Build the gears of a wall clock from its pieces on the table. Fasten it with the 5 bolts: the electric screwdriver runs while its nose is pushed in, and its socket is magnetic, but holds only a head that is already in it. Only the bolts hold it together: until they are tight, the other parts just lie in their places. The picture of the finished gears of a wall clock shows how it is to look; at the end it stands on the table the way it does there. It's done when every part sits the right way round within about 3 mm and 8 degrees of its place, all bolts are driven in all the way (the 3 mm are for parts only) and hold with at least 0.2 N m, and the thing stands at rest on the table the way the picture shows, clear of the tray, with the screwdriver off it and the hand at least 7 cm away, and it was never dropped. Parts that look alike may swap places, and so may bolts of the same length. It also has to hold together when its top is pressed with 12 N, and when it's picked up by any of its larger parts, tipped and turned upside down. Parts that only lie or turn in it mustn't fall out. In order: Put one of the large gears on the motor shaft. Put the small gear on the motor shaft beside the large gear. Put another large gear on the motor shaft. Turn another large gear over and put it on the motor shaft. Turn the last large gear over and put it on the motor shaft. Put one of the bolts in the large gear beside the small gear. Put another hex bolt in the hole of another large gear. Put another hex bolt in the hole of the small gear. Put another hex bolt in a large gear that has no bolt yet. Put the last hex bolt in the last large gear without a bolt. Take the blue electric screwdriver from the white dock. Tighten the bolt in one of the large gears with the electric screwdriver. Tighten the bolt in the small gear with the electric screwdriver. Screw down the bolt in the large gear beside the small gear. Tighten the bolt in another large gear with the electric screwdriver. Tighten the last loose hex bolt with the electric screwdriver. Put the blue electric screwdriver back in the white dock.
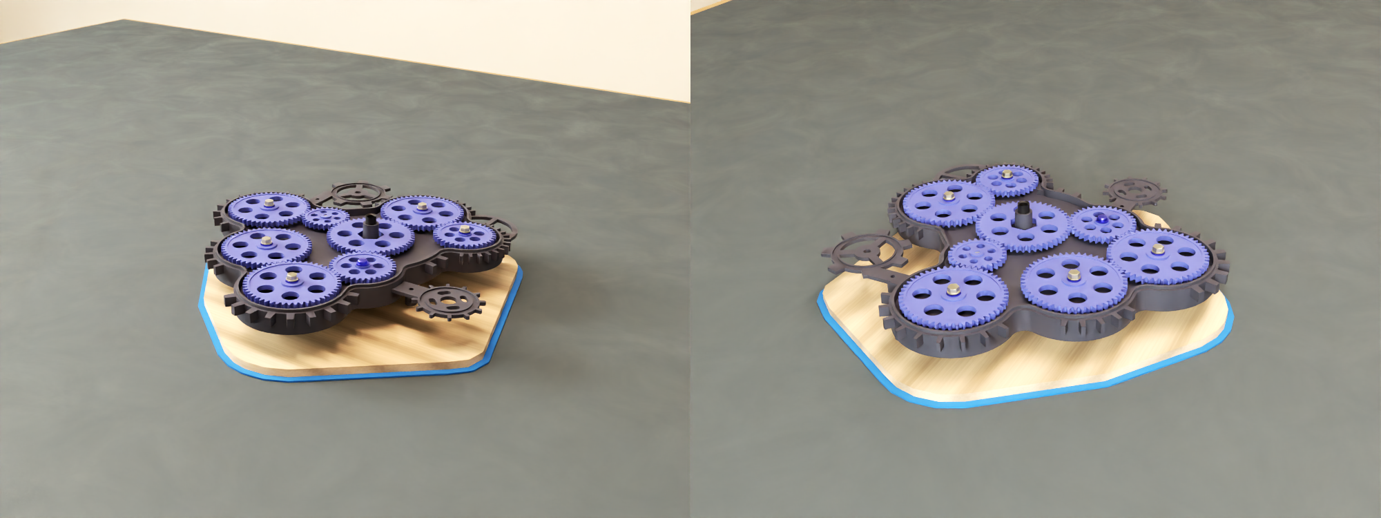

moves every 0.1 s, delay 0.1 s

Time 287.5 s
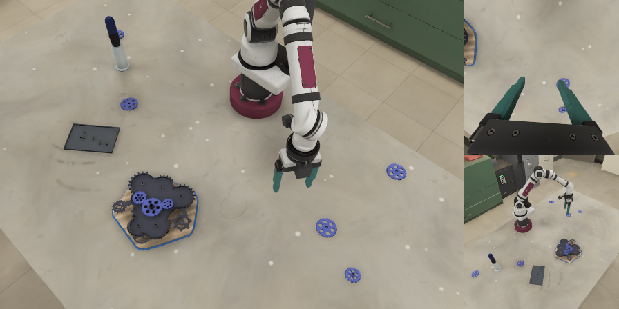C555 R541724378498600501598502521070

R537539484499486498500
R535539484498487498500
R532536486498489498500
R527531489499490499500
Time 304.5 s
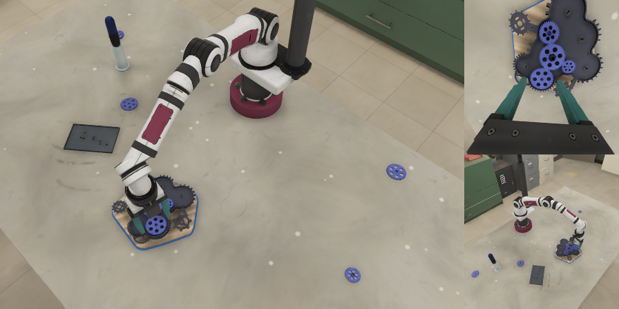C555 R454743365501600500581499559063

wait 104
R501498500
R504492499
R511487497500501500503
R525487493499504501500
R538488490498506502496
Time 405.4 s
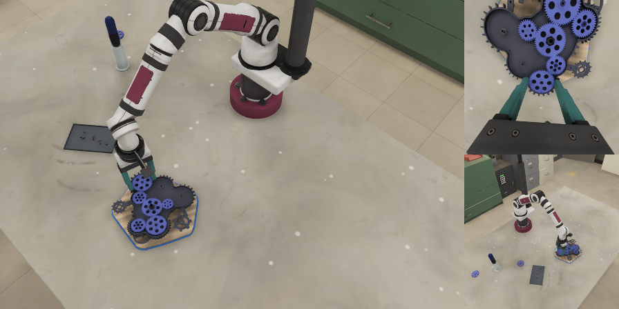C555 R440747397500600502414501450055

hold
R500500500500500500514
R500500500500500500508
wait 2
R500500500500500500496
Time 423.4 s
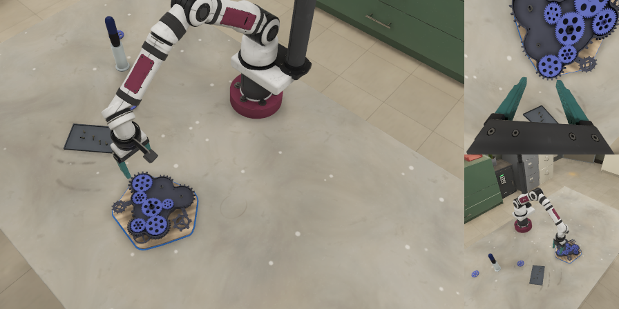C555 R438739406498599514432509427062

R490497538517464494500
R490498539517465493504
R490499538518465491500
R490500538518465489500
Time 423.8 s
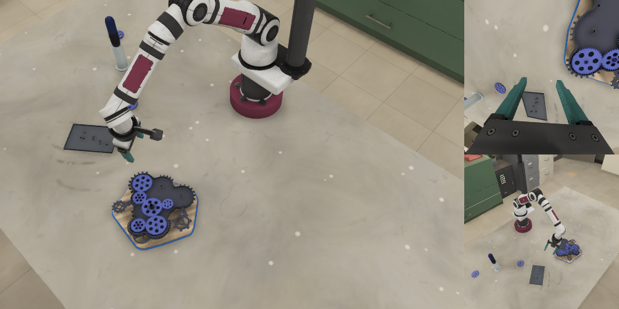C555 R434738421495594534477532408063

R490500538518466488500
R491501538518467487500
R491503537519467485500
R491505537519467484500
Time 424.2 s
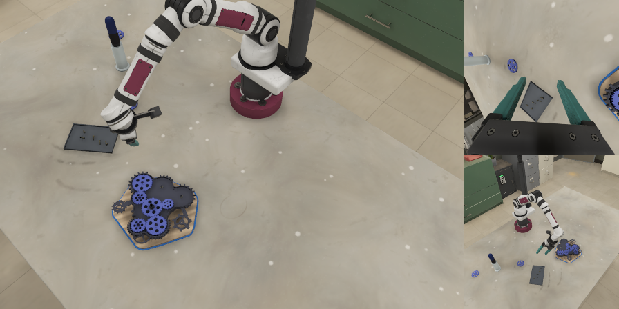C555 R430738436490585552528552419066

R490506536518468483503
R490506535518469482500
R490507534519470481500
R490508534519471480496
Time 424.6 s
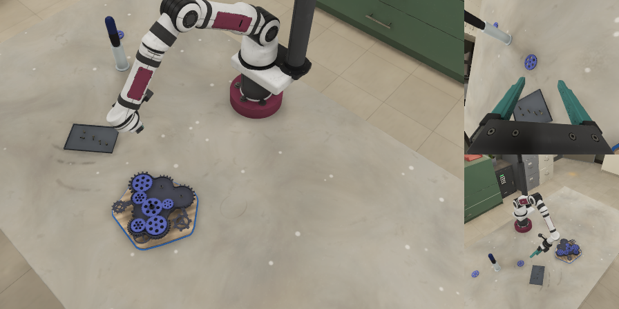C555 R427741451483574565570556456069

R490510535519471479500
R490510535519472479500
R491512535520472478500
R491512532519474478500
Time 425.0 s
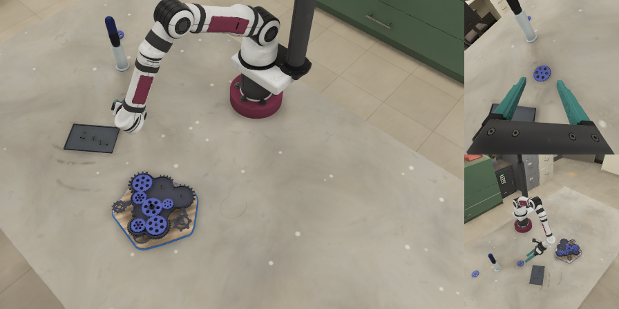C555 R423744463476563574592540496065

R492511528517477480500
R493509523514482483500
R495507517511487488500
R497505510507492493500
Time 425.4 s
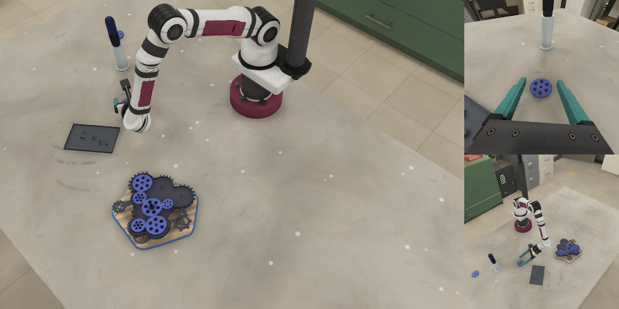C555 R420749476468552579594506535065

R499502504503496497500
R500501501
hold
hold
hold
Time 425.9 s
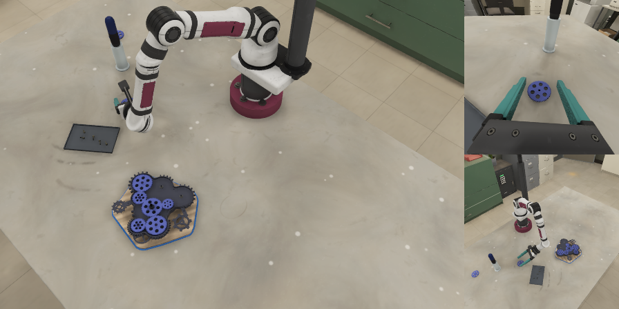C555 R419750478466551579592501539065

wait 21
R500504499
R500508498
R500509497
R500508497
R500507499
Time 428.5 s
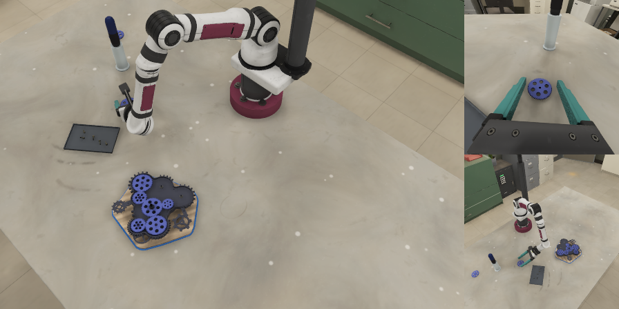C555 R419752477466550579592500539065

R499506500
R499504500
R500502500
hold
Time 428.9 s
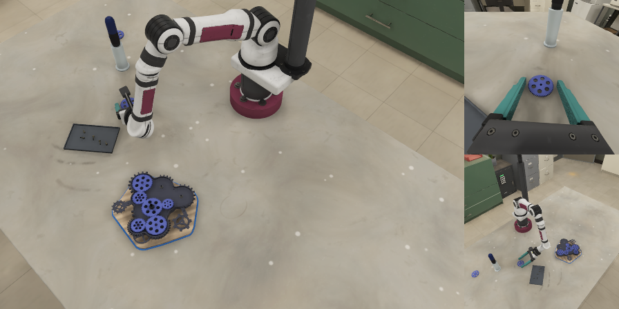C555 R419755477466550579592500539065

R500500500500500500497
hold
R500500500500500500497
hold
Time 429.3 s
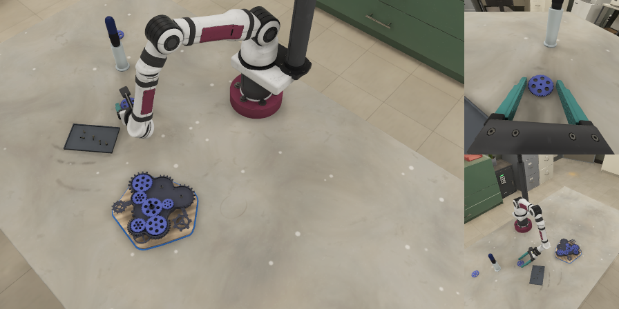C555 R419755477466550579592500539062

R500500500500500500497
hold
R500500500500500500497
hold
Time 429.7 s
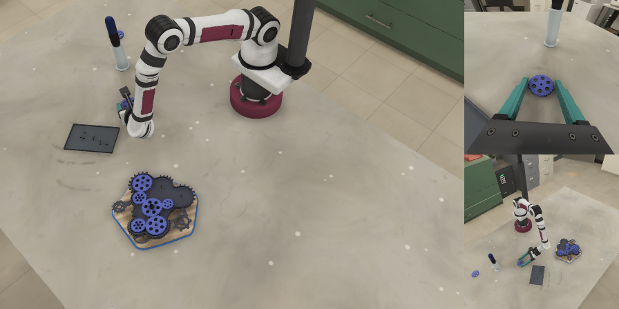C555 R419755477466550579592500539056

R500500500500500500497
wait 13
R500496500
R500488501
R500482500498503504500
R500480499495507511500
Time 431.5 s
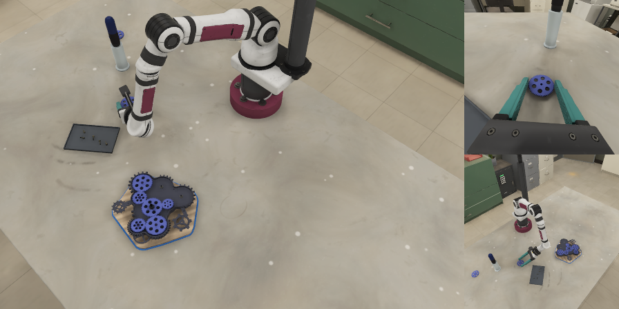C555 R419753477466550579592500540055

R501485497492512519500
R502492496489517525500
R502498495485522532500
R502500494482526538500
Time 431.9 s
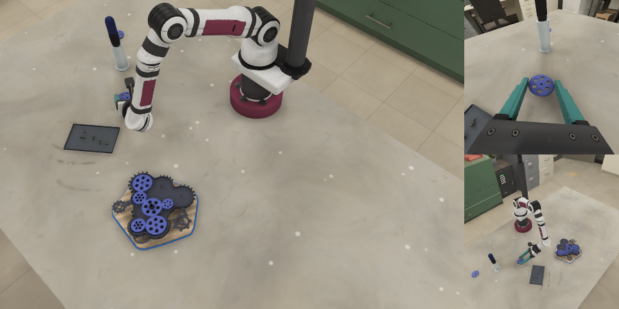C555 R420747476466551579594526524055

R501500494481528541500
R501499494481529542500
R502499493481530543500
R502500493481530543500
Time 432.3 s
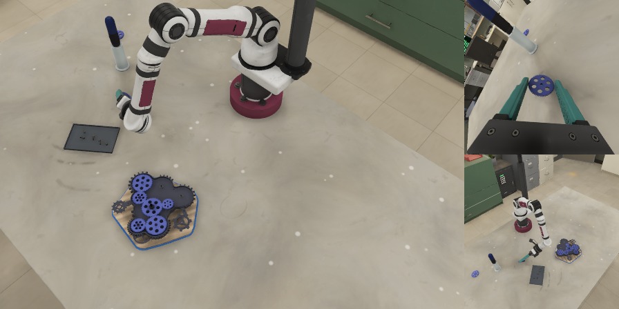C555 R420746473467552579564574478055

R502500493481530542500
R502500494481530542500
R501500494481530542500
R502500494481530542500
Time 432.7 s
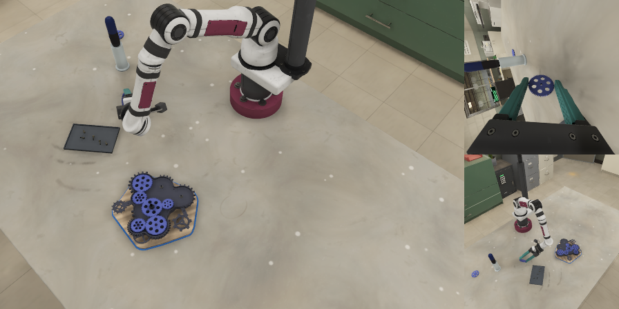C555 R420746471469553579496582443055

R502500494481530542500
R502500494482530541500
R502500495483528537500
R501500496485524531500
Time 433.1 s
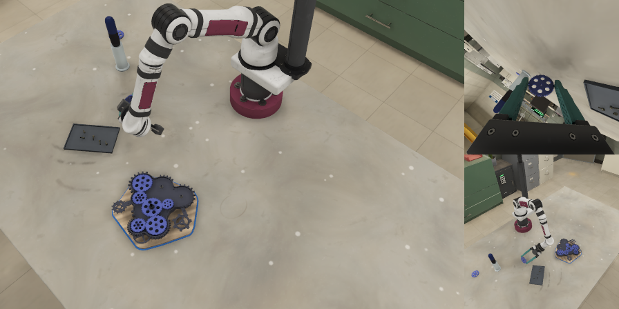C555 R421746469470555578437550440055

R501502496489518524500
R500506497493513517500
R500510499495508510500
R500514500497504505500
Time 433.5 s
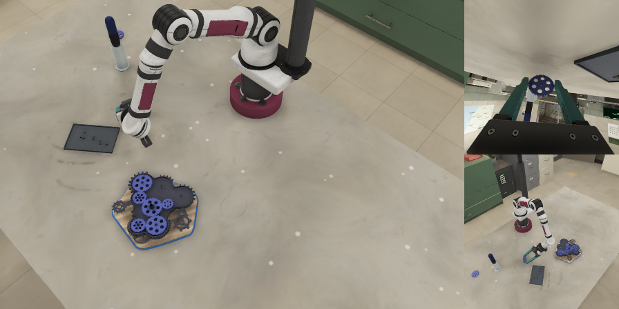C555 R422747467471557577408506461055

R501513498495501500500
R502508496490500496500
R502504495485500494500
R502503495484500493500
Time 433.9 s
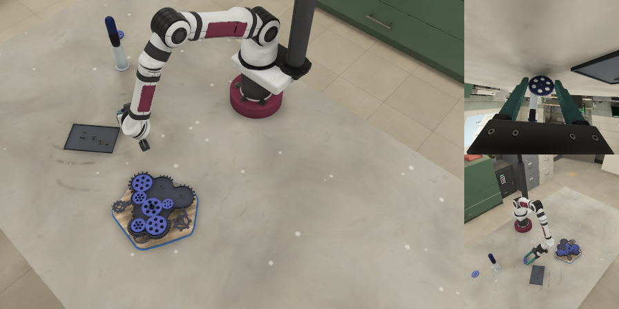C555 R422751466473563573406500465055

R502503496484500493500
R502503496483500493500
R502503496483500493500
R501503497484500493500
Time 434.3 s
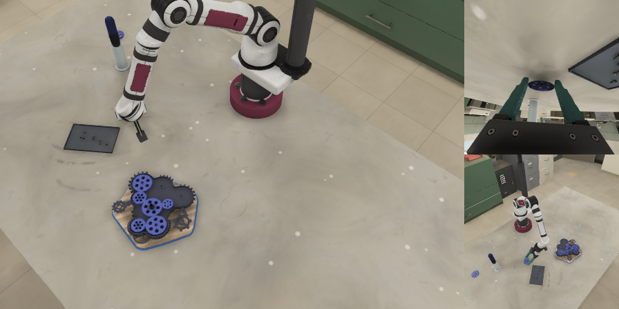C555 R423752464479580556406501465055

R501503497484500494500
R501503497484500494500
R502503497484500493500
R501504497483500493500
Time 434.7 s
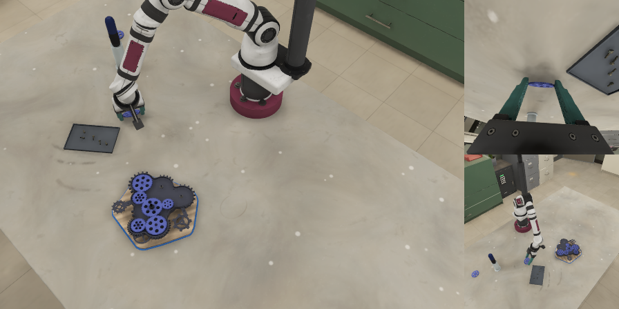C555 R423754463487592537407501464055

R501504498483500494500
R501504498484500494500
R500504499485500494500
R500503499487500494500
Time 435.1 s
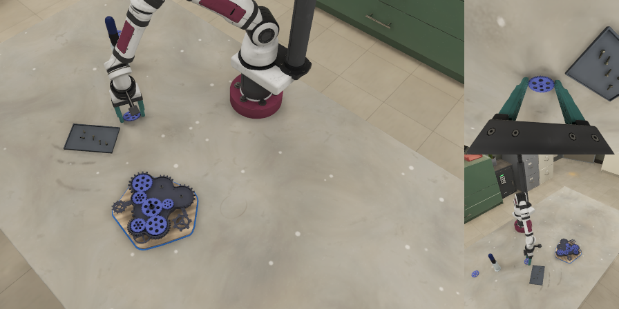C555 R424755462495599514407501464055

R500502499490500496500
hold
hold
hold
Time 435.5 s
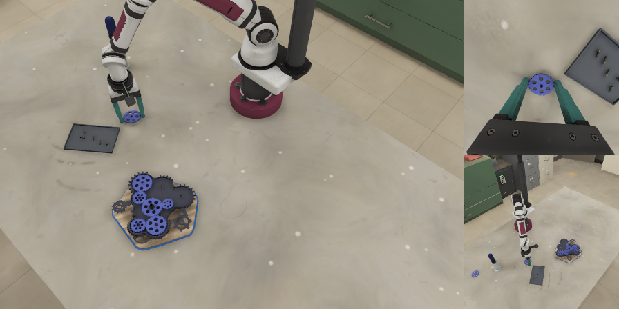C555 R423756461501600500407501464055

R500500500
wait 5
R500500500500500500511
hold
hold
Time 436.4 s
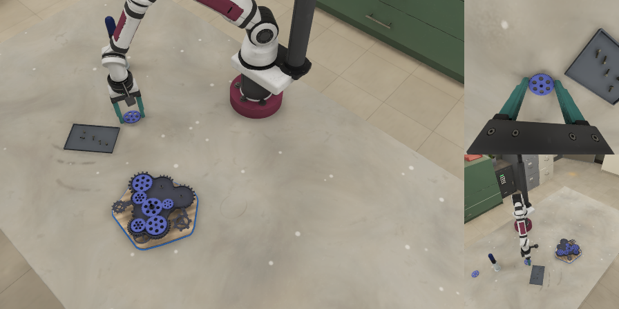C555 R423756461501600500407501464059

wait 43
R500500501
R499500503
R498500505500501500496
hold
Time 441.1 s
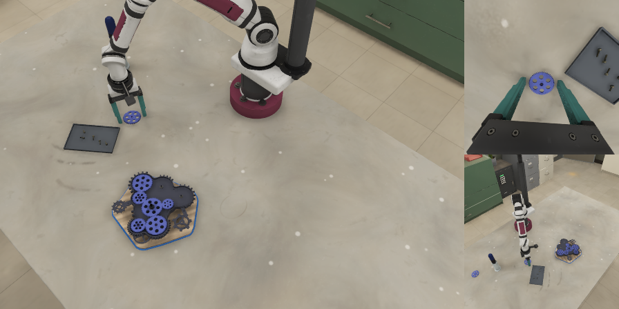C555 R423756462501600500407501464066

hold
R500500500500500500496
hold
R500500500500500500496
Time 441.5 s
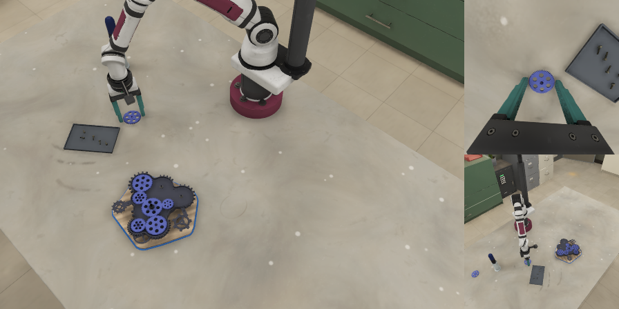C555 R423756463501600500406501465058

hold
R500500500500500500496
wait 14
R501494499500499500500
R501487498500497500500
R503482493500490500500
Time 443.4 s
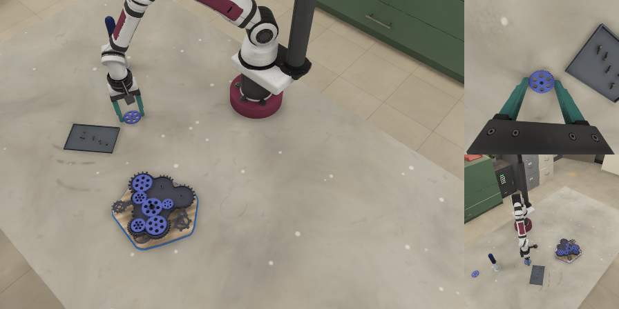C555 R423755463501600500407501464055

R507481485500481500500
R511482477500471500500
R513484473500465499500
R515487471500461499500
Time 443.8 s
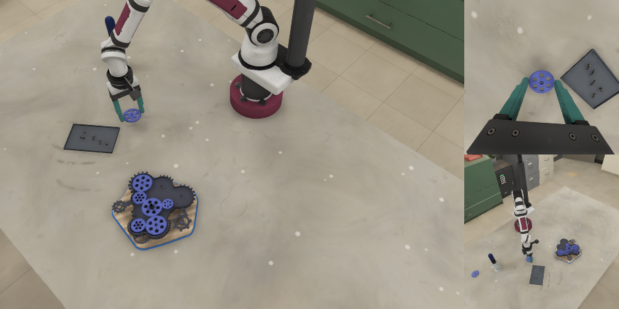C555 R425748458500600501415500447055

R514488470500460499500
R514489469500460499500
R513491468499460499500
R513492468499460499500
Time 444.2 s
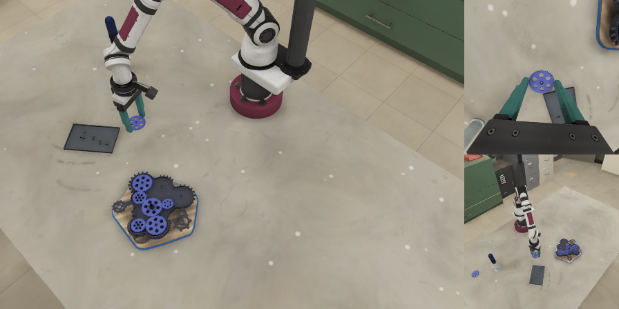C555 R431742445500600502461502408055

R513493468499460499500
R513493468499459499500
R514495468499460499500
R514496468500460500500
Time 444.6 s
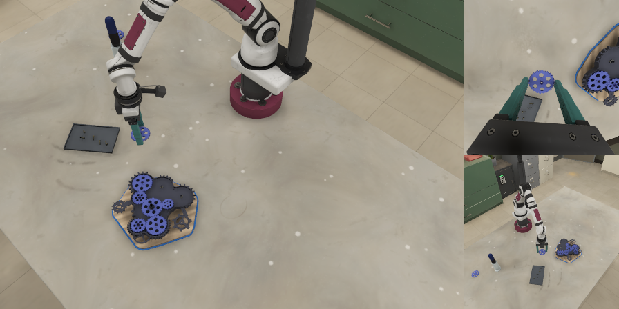C555 R437739431500600501518501402055

R515497468500460500500
R515499469499460499500
R514501469499460499500
R513502470499460499500
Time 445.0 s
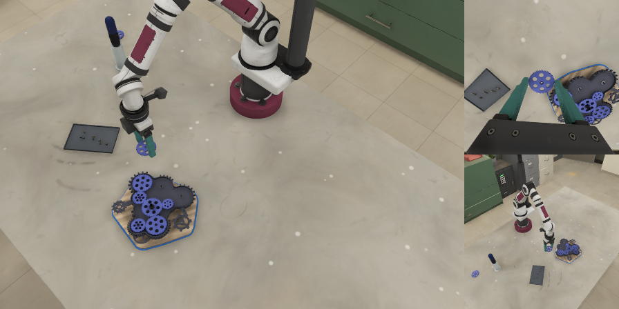C555 R442738420499600502563502423055

R514503470499460500500
R515505470499460500500
R514506469500461500500
R512506471500463499500
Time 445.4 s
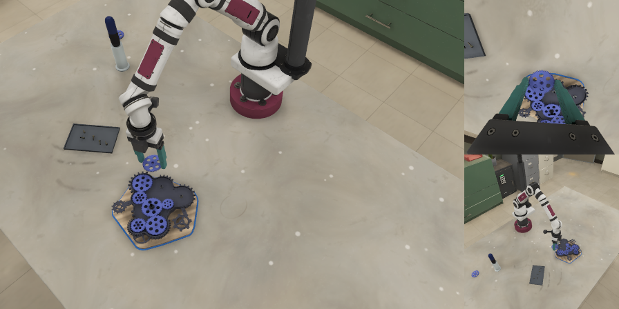C555 R449739406499600501597501476055

R511507473499467499500
R508510480499476499500
R504513488499486500500
R502510495499494500500
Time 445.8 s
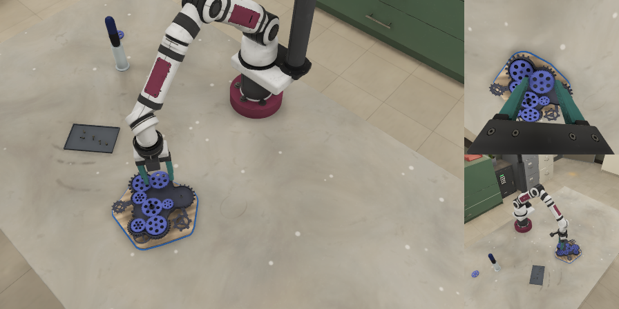C555 R454742395500600501598500522055

hold
R500501500
R499500500500500500500
hold
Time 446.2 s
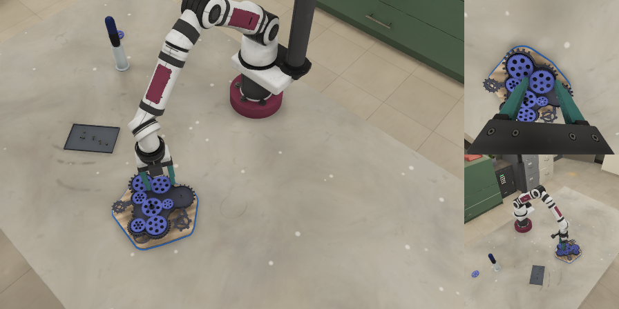C555 R454745394500600500596500527055

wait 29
R500501500
R500503501
R500504501500500501500
R500504500
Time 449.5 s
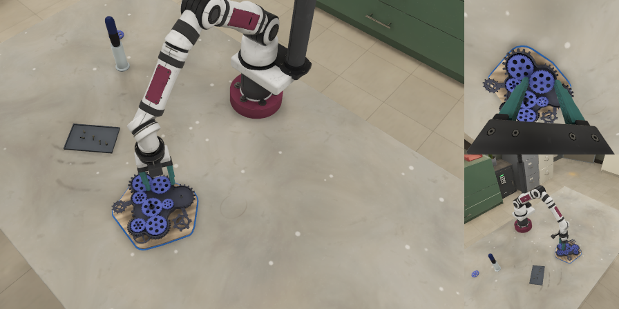C555 R454745394500600500596500527055

R501503500
R500502500
R500502500
hold
hold
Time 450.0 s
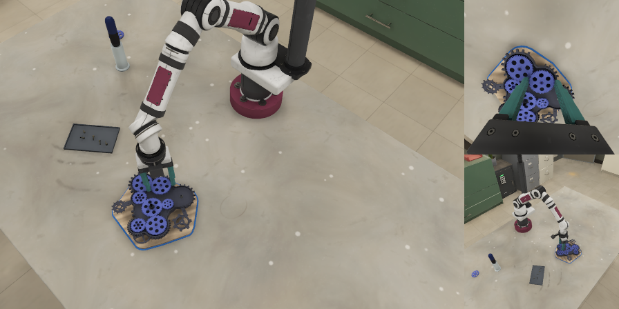C555 R454746394499600500596501527055

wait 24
R500501500
hold
R501501501
hold
R501502501
hold
R500501500
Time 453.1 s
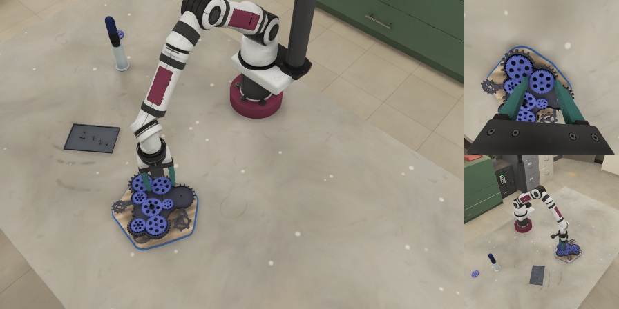C555 R454747394499600500596501527055

hold
hold
hold
hold
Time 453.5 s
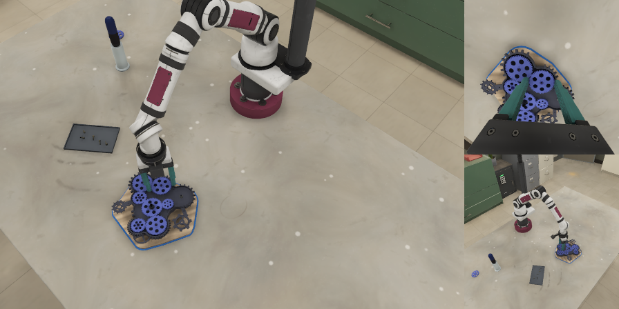C555 R454747394499600500596501527055

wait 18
R500500500500500500514
R500500500500500500508
hold
hold
hold
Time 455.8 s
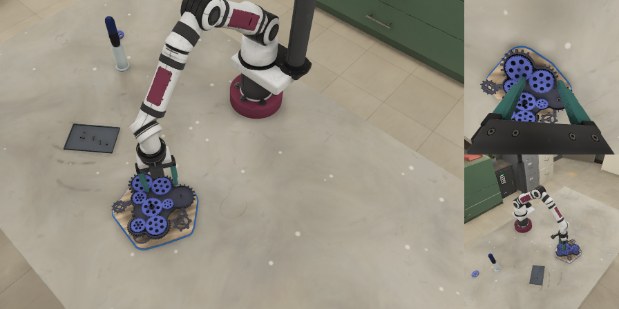C555 R454747394499600500596501527067

R500498500
R500495500
R500492500
R500492500
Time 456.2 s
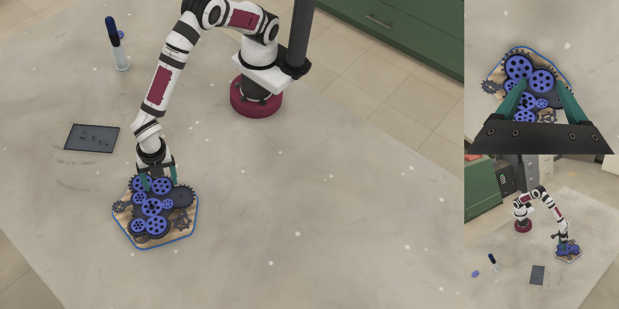C555 R454746394499600500596501527063

R501494500
hold
hold
hold
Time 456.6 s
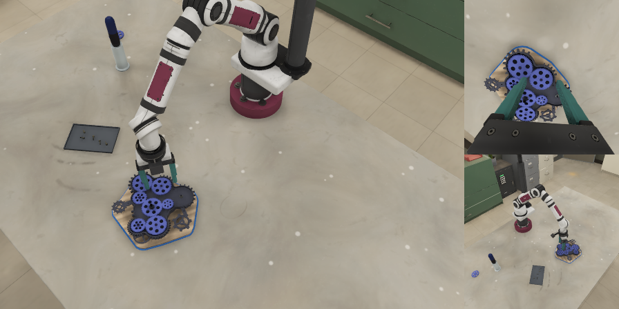C555 R455743394499600500596501527063

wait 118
R498496502500502500500
R495490504499504499500
R486489511499511498500
R475493521498520496500
R467495530497527495500
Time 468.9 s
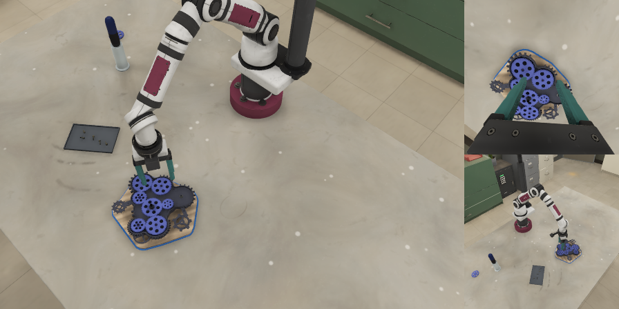C555 R452740396500600499598500520063

R464496535497530494500
R462495537497532494500
R461495538496533494500
R461494539495533495500
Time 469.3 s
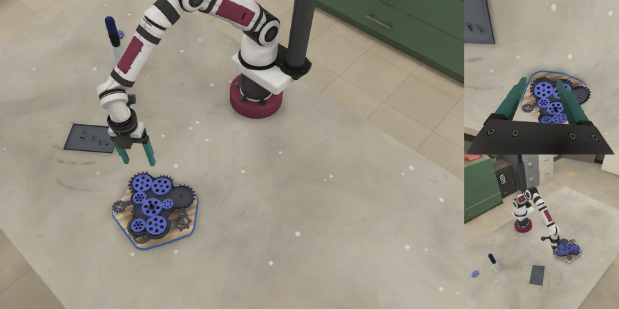C555 R437738409507599492598491480063

R462494540495533495500
R462493540494533495500
R461492540493533495500
R460491540493532496500
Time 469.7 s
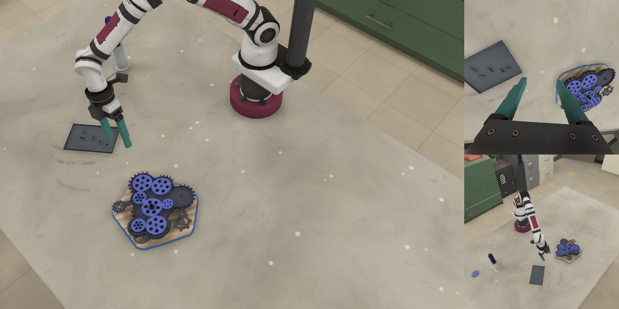C555 R421736426509598480577480439063

R460491541493532497500
R462492540492531498500
R462491540491531498500
R463490541491531498500
